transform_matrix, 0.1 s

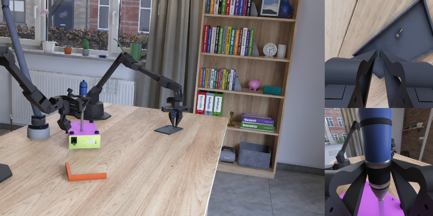R 241 -24 971, 38 92 7, 92 -39 0, 34. L 564 407 786, 0 0 -100, -87 -49 0, 9. Camera 897 -1465 1298, -21 95 -22, 97 23 7
right matrix: -0.027 0.923 0.384 0.241 -0.061 -0.385 0.921 -0.024 0.998 0.002 0.067 0.971; gripper: 0.034
left matrix: 0.491 -0.871 0.002 0.564 -0.871 -0.491 0.001 0.407 0.000 -0.002 -1.000 0.786; gripper: 0.009

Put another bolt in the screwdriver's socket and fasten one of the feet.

right matrix: -0.027 0.923 0.384 0.241 -0.061 -0.385 0.921 -0.024 0.998 0.002 0.067 0.972; gripper: 0.029
left matrix: 0.491 -0.871 0.001 0.563 -0.871 -0.491 0.000 0.408 0.000 -0.001 -1.000 0.782
